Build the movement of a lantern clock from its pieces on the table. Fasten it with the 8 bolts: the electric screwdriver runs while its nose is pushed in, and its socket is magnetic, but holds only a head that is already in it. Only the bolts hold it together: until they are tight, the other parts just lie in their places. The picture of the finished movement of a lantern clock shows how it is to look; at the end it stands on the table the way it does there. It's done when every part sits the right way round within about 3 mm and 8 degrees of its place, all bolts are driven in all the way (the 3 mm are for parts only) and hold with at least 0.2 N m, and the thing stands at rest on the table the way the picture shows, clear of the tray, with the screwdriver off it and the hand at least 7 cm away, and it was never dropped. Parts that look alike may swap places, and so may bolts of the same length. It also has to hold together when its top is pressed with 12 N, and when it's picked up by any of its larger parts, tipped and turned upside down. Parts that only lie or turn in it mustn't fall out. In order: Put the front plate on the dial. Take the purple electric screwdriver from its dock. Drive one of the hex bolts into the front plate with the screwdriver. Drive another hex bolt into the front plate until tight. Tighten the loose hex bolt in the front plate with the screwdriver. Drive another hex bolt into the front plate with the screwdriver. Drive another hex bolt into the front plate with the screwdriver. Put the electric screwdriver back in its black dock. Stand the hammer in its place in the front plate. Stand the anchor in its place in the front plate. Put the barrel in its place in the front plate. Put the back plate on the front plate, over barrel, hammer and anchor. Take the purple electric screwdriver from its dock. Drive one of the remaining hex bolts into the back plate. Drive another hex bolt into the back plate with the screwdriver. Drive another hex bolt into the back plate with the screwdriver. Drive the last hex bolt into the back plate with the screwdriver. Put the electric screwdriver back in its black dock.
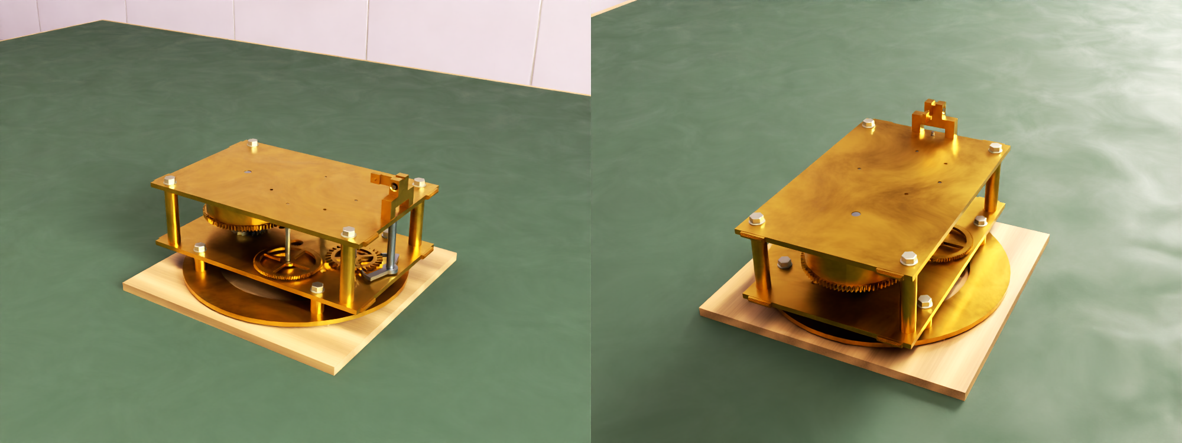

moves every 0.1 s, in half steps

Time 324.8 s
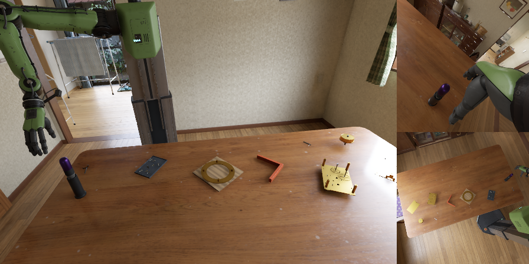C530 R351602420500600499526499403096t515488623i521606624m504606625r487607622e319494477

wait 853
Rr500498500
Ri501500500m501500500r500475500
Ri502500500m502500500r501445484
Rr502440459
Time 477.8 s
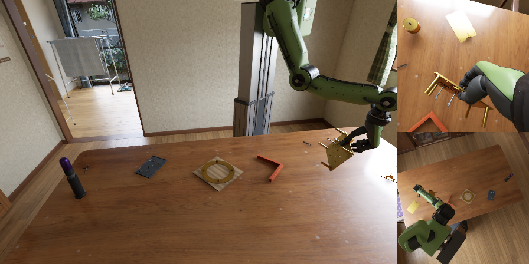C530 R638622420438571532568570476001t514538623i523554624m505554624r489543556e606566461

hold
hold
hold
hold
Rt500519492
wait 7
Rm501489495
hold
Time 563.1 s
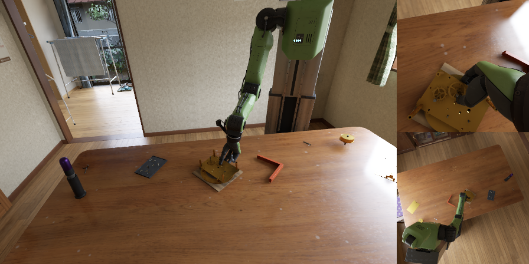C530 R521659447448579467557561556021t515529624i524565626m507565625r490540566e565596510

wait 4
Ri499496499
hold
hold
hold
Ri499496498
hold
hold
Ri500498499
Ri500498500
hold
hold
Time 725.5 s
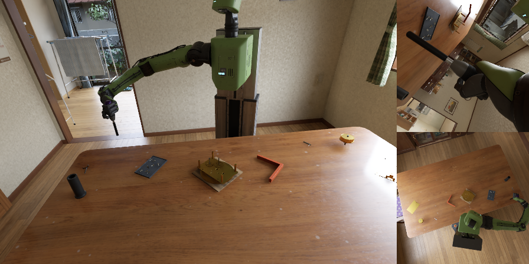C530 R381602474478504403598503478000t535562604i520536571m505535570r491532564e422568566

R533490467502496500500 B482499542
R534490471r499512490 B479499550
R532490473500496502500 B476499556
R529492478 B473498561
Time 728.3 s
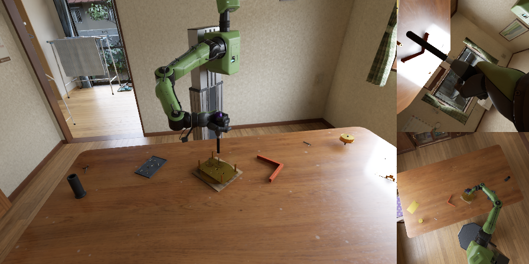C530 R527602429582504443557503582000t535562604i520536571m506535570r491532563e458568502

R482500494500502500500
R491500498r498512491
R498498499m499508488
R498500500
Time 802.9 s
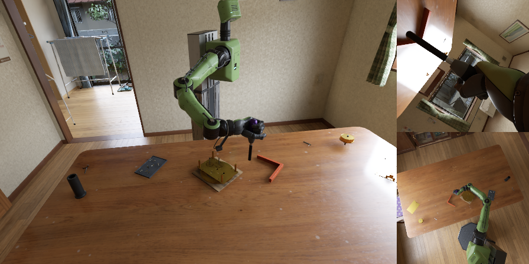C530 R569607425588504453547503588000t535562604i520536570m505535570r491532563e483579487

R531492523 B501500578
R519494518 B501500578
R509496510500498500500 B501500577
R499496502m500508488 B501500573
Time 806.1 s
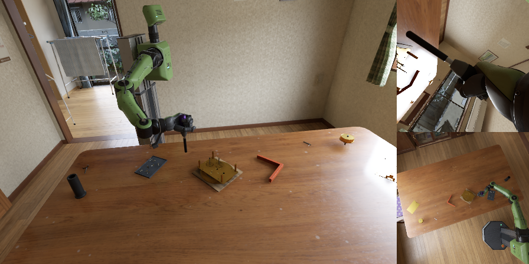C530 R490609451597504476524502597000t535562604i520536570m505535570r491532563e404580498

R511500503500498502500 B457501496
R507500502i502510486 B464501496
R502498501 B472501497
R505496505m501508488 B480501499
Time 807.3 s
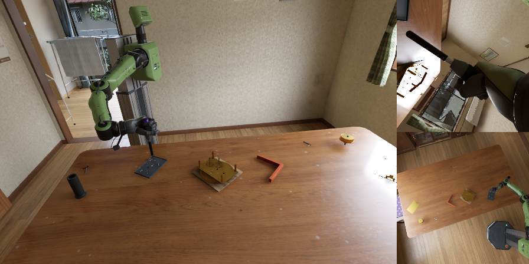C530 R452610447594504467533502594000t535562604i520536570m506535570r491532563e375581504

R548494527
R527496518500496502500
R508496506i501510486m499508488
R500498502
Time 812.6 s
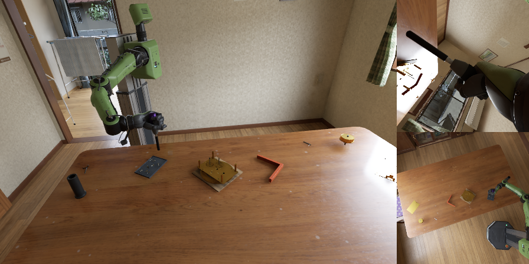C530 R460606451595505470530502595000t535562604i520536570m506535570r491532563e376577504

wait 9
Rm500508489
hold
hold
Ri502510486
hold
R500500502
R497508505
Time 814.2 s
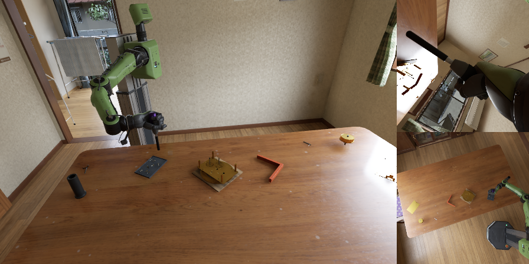C530 R460606451595505470530502595000t535562604i520536570m505535570r491532563e376577504

R492520508m501508488
R488542511500502500500
R487560516500506500500
R488566518500506502500
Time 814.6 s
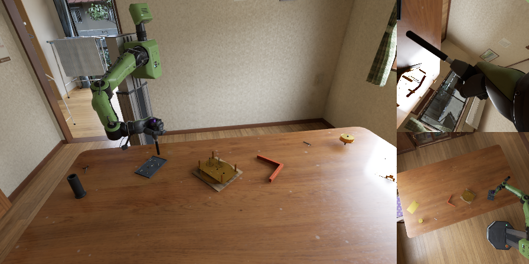C530 R457616454594504467533502594000t535562604i520536570m506535570r491532563e374581506

R488558518500506502500
R491544513500504502500
R494528508m500508488
R497512503
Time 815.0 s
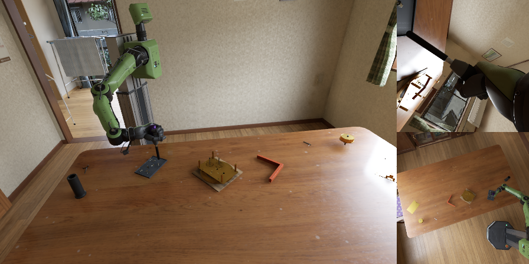C530 R455624456594504465535502594000t535562604i520536570m506535570r491532563e372586508

Ri501510486
Rm499508489r498512492
hold
hold
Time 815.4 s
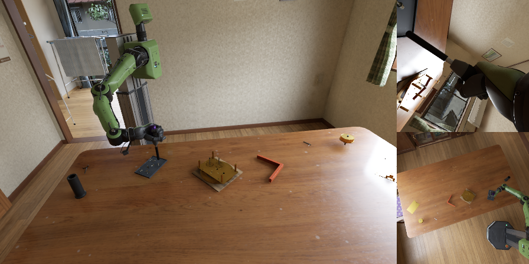C530 R455624456594504465535502594000t535562604i520536570m505535570r490533563e372587508

hold
Rm500508488r499511491
hold
hold
hold
hold
Ri502510486
hold
hold
hold
hold
Rr500511491
Rm501508488
hold
hold
Rm500508488
hold
Rr499511490
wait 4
Ri501510486
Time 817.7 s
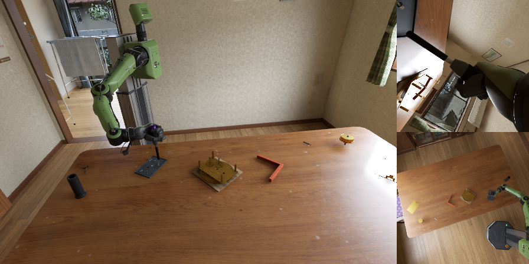C530 R455624456594504465535502594000t535562604i520536570m505535570r491532563e372586508

Rm499508488
Rr498511491
hold
hold
hold
hold
hold
Rm500508488r499512491
hold
hold
hold
Ri502510486
hold
Rm501508488
hold
hold
Rr499512491
hold
hold
hold
Rm500508488
hold
hold
hold
Rm499508489
hold
hold
hold
Ri501510486
hold
hold
hold
Rm500508488
hold
hold
hold
hold
hold
Ri502510486m501508488
hold
hold
hold
hold
hold
hold
Rm500508488r500512491
hold
hold
hold
Rm499508488r499511491
hold
hold
Ri501510486
Rr498511491
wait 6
Rm500508488
R500502502500502502500
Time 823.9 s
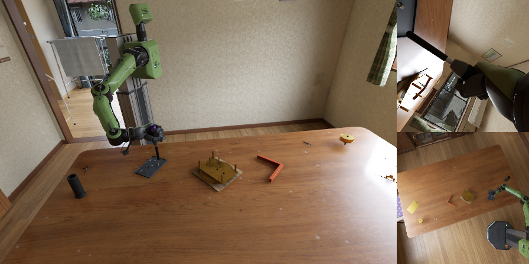C530 R455624456594504465535502594000t535562604i520536570m505535570r490532563e372586508

R499508502
R495516503498504500500i502510486
R493522504498506500500r500511491
R492522502500506500500m501508489
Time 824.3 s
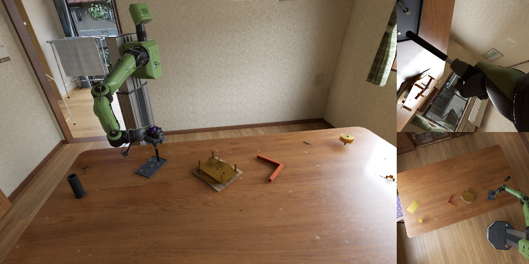C530 R455628456593504463537503593000t535562604i520536570m505535570r491532563e372588509

R496518501500506500500
R499512496500506502500
R502506493500504502500
R502502491500504502500
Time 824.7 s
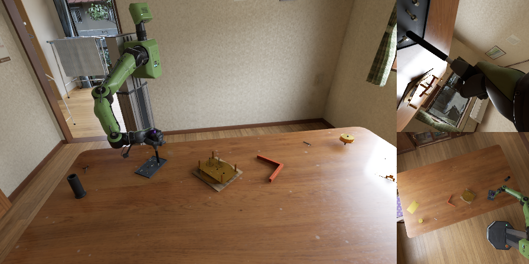C530 R454631455591504459541503591000t535562604i520536570m506535570r491532563e371590510

R502500491500504500500
R501500489500506500500m500508488r499511491
R501500487500506502500
R499500488500506502500
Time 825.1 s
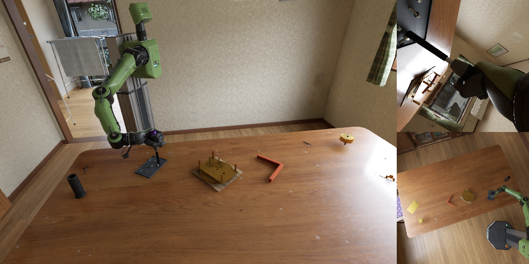C530 R454631453589504455545503589000t535562604i520536570m506535570r491532563e372591510

R499500488500504500500m499508488
R501500489500504500500
R501500489500506500500i501510486r498511491
R501500487
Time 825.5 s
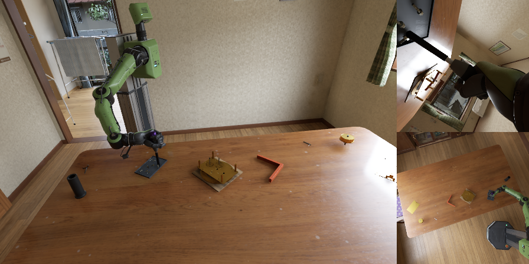C530 R454631451588504452548503588000t535562604i520536570m505535570r491532563e372591510

R499500488500504502500
R499500490500504502500
R498498490500506500500
R498498492
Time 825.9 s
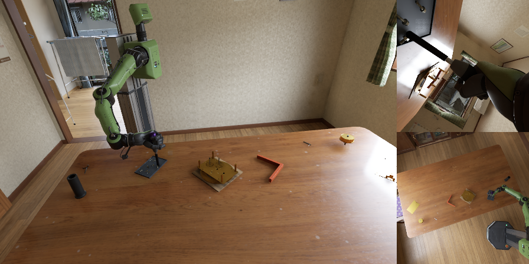C530 R454631448586505449551503586000t535562604i520536570m505535570r490532563e373591510

R498498492498504500500
R498500492500504500500m500508488
R498500490500504500500r499511491
R496500491500504500500
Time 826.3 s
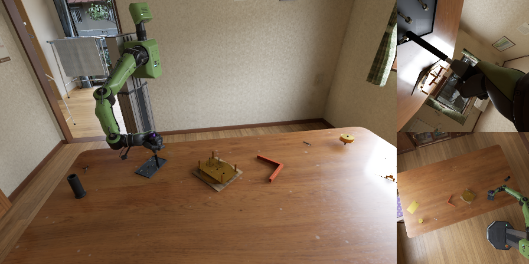C530 R453631446584504447553503585000t535562604i520536570m505535570r490532563e373592510

R495500489500504500500i502510486
R495500489500504500500m501508488r500511491
R497500488500504500500
R497500486500504500500
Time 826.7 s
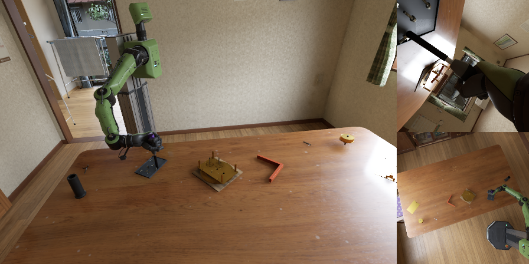C530 R452631444583504444556503583000t535562604i520536570m506535570r491532563e374592510

R495500487500504500500
R495500487498504500500
R495500489498506500500
R496500491500506500500
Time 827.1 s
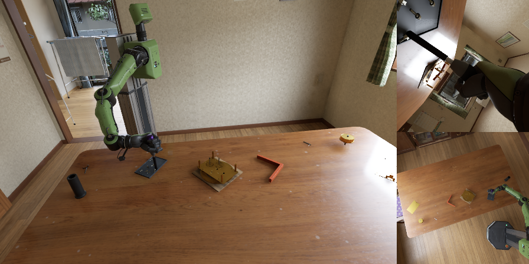C530 R451631441581504441559503581000t535562604i520536570m506535570r491532563e374592510

R496500491500504500500
R497500488500504500500m500508489
R497500488500504500500r499511491
R497502488500504500500
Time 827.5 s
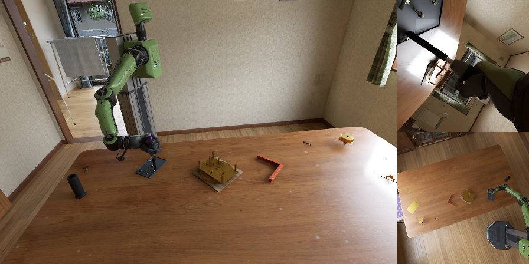C530 R450631439579504439561503579000t535562604i520536570m506535570r491532563e375593510

R495502489498504500500m499508488
R495500489498504500500
R495500489500506500500
R495500489r498511491
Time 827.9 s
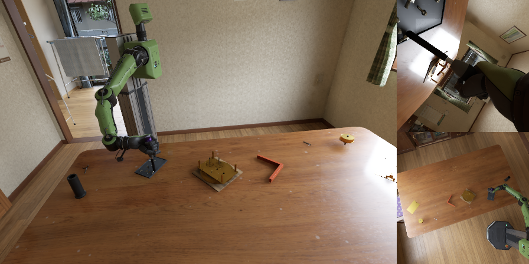C530 R449631436577505436564503577000t535562604i520536570m505535570r491532563e375593510

R494500491498504500500
R495500489498504500500
R495500489498506499500
R493500489i501510486
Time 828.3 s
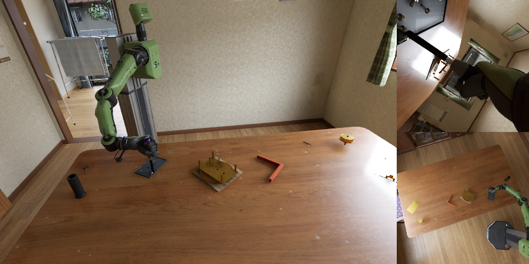C530 R447631434575504434566503575000t535562604i520536570m505535570r490532563e376593510

R493500489500504500500
R495500489500504500500
R495498489498504500500m500508489r499511491
R497496495
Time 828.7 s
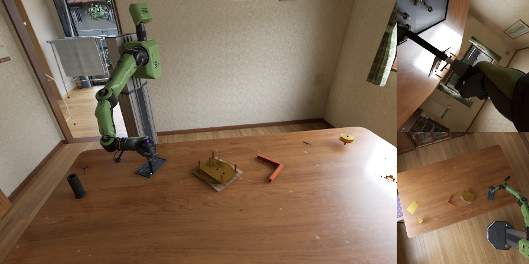C530 R446631432573505432568503573000t535562604i519536570m505535570r490532563e376593510

R500494500
R500486502500498498500m501508488r500511491
R500478502500496498500i502510486
R498476492500498500500
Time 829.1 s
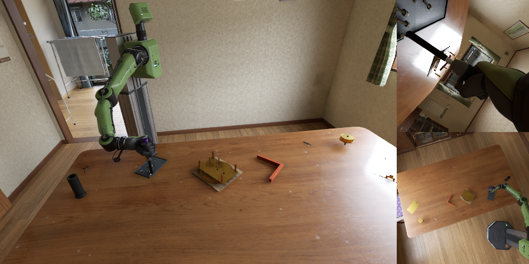C530 R446629432574503432568503574000t535562604i520536570m506535570r491532563e376592509

R496480483500504502500
R493486481
R495488487502504500500
R498492492
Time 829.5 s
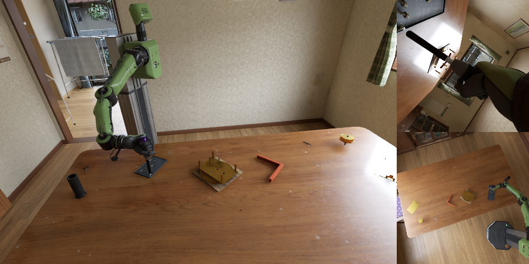C530 R445626428572504431569503572000t535562604i520536570m506535570r491532563e377591508

hold
Rm500508489
hold
Rr499511491
Rm499508488
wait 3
Rr498511491
Ri501510486
hold
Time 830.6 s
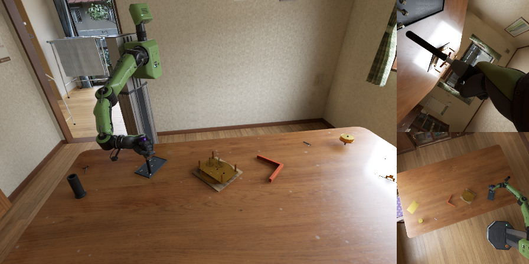C530 R445626428572504430570503572000t535562604i520536570m506535570r491532563e377591508

hold
hold
hold
Rm500508489r499511491
hold
hold
hold
Ri502510486m501508488r500511491
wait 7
Rm500508489r499511491
hold
hold
Rm499508488
Rr498511491
hold
hold
hold
hold
Ri501510486
hold
Rr499511491
hold
Rm500508489
hold
Rr500511491
hold
Ri502510486m501508488
hold
hold
hold
hold
Rr499511491
hold
Rm500508489
hold
hold
Rm499508488
Rr498511491
hold
hold
hold
Ri501510486
hold
hold
Rr499511491
Rm500508489
hold
hold
hold
Ri502510486r500511491
Rm501508488
hold
hold
hold
hold
hold
Rr499511491
hold
Rm500508489
hold
hold
Rm499508488
Rr498511491
hold
hold
Ri501510486
hold
hold
hold
Rr499511491
hold
Rm500508489
hold
Ri502510486r500511491
hold
Rm501508488
hold
hold
hold
hold
hold
Rr499511491
Rm500508489
hold
hold
Rm499508488
Rr498511491
hold
hold
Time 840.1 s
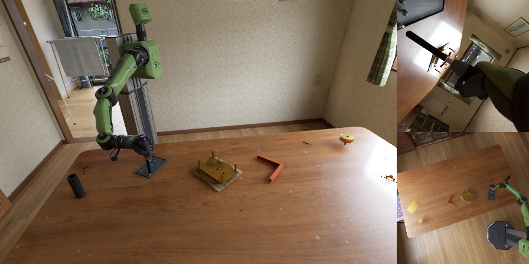C530 R445626428572504430570503572000t535562604i520536570m506535570r491532563e377591508

hold
hold
hold
Ri501510486
hold
Rm500508489r499511491
hold
hold
hold
Rr500511491
Rm501508488
hold
hold
Ri502510486
hold
hold
hold
hold
Rm500508489r499511491
hold
hold
Rm499508488
Rr498511490
hold
hold
hold
hold
hold
hold
Rr499512491
hold
Rm500509489
hold
Ri501510486
hold
hold
hold
Rm501508488
hold
hold
hold
Rr500511491
hold
hold
Rm500508488
hold
hold
Rr499511491
Ri502510486
Rm499508488
hold
hold
Rr498511491
hold
hold
hold
hold
hold
Rm500508489
hold
Rr499511491
hold
hold
Rm501508488
hold
Rr500512491
hold
hold
hold
hold
Rm500508488
Ri501510486
Rr498511491
Rm499508489
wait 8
Rm500508488
Rr500511491
hold
hold
hold
hold
Rm501508488
hold
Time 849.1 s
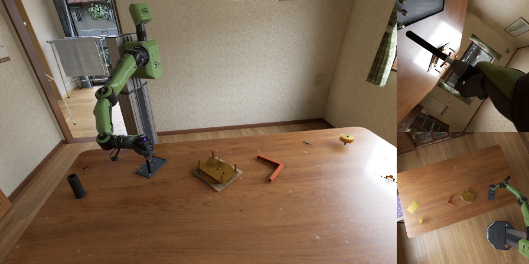C530 R445626428572504430570503572000t535562604i520536570m505535570r490532563e377591508

Rr499511491
hold
hold
hold
Ri502510486m500508488
hold
hold
hold
Rr498511491
Rm499508488
hold
hold
hold
hold
hold
Rr499511491
hold
hold
Rm500508489
hold
hold
Rr500511491
hold
Rm501508488
hold
hold
hold
hold
hold
Ri501510486m500508488r499511491
hold
hold
Rm499508488
Rr498511491
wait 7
Rm500508489
Rr499511490
hold
Rm501508488
Rr500511491
hold
hold
hold
hold
hold
hold
Rm500508489
hold
hold
Rr499512491
hold
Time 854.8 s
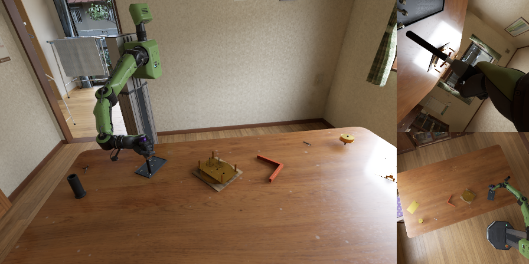C530 R445626428572504430570503572000t535562604i520536570m506535570r491532563e377591508

Rm499508489
hold
Ri502510486r498511491
hold
hold
hold
hold
hold
Rm500508488
hold
hold
Rr499511491
hold
hold
Rm501508488
Rr500512491
hold
hold
hold
hold
hold
Rm500508489
hold
Rr498511491
Rm499508488
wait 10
Ri501510486m500508488
hold
Rr500511491
hold
hold
Rm501508488
hold
hold
hold
hold
hold
Rm500508488r499511490
hold
hold
hold
Rr498511491
Rm499508489
hold
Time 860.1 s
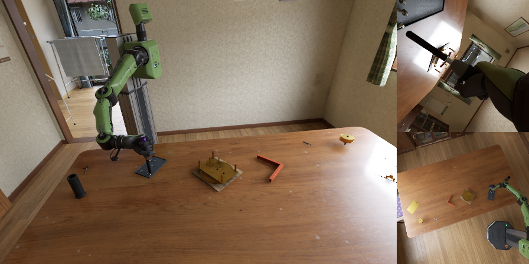C530 R445626428572504430570503572000t535562604i520536570m505535570r490532563e377591508

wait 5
Rm500508489r499512491
hold
R497498503500500502500i502510487
R493500504r500511491
R489500505500498502500m501508488
hold
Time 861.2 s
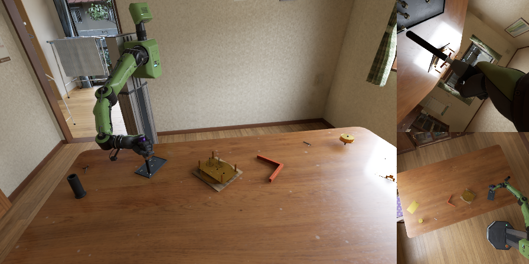C530 R443626428572504431569503572000t535562604i520536570m505535570r491532563e377590509

hold
hold
Ri502510486
hold
R500498500r499511491
Rm500508488
Ri501510486
Rm499508488
Rr498511491
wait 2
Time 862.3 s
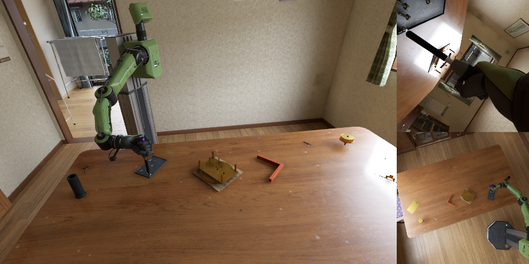C530 R443626428572504431569503572000t535562604i520536570m506535570r491532563e376590509

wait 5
Rr499511491
Rm500508488
hold
hold
hold
hold
Rm501508488r500511491
hold
hold
hold
hold
Rm500508488
hold
hold
Rr499511491
hold
hold
Rm499508488
hold
Rr498511491
hold
hold
hold
hold
Ri502509485m500508488
hold
hold
hold
Rr499511490
hold
hold
hold
Rm501509489r500512491
hold
hold
Ri501510486
hold
Rm500508488
Rr499511491
hold
Rr498511491
Rm499508488
hold
hold
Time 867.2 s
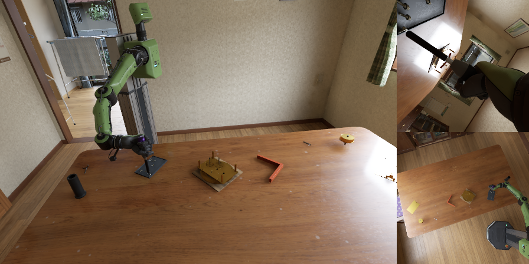C530 R443626428572504431569503572000t535562604i520536570m505535570r491532563e376590509

hold
hold
hold
hold
hold
Rm500508489
Ri502510486
Rr500512491
hold
hold
hold
Rm501508488
hold
hold
hold
Rr498511491
hold
Rm500508489
hold
hold
Rm499508489
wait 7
Ri501510487r499512491
Rm500508488
hold
hold
Rt499503498
Rr500511491
Rm501508488
hold
hold
Ri501510486
Rr499511491
hold
Rm500508488
Ri502510486
hold
hold
hold
Rm499508488r498511491
hold
hold
hold
hold
hold
hold
Rm500508488
Rr499511490
hold
hold
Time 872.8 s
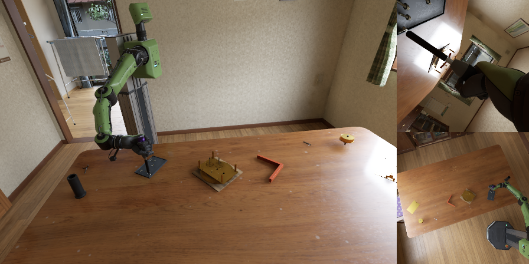C530 R443626428572504431569503572000t535563603i520536570m506535570r491532563e376590509

hold
hold
Rm501508488r500511491
hold
hold
hold
hold
hold
Rm500508488
hold
Rr499511491
hold
Rm499508488
Rr498511491
hold
Ri501510485
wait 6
Rm501509489r500512491
hold
hold
hold
hold
hold
Rm500508488
hold
hold
Rr498511491
hold
hold
Rm499508488
Ri502510486
hold
hold
hold
Rm500508488r499511491
hold
hold
hold
R500490502r500511491
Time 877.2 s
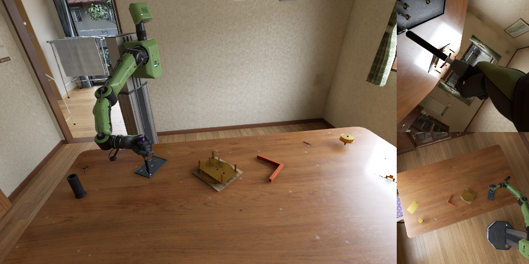C530 R443626428572504431569503572000t535563603i520536570m505535570r491532563e376590509

R500478502
R500468502
R500470502
R500482502m501508488
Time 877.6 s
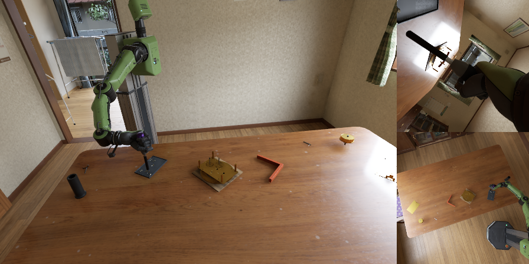C530 R443620428572504431569503572000t535563603i520536570m505535570r491532563e376585508

R500494500
hold
Rr499511491
hold
Rm500508488
hold
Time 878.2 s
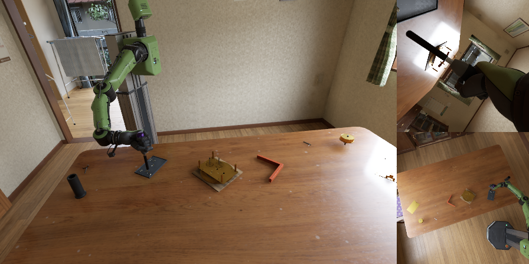C530 R443620428572504431569503572000t535563603i520536570m506535570r491532563e376585508

hold
hold
Rr498511491
Rm499508488
hold
hold
Ri501510486
hold
hold
hold
Rm500508488r499511491
hold
hold
hold
Rr500511491
Ri502510486
Rm501508488
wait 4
Rm500508488
hold
Rr499511490
hold
hold
hold
Rm499508488
hold
Rr498511491
hold
hold
hold
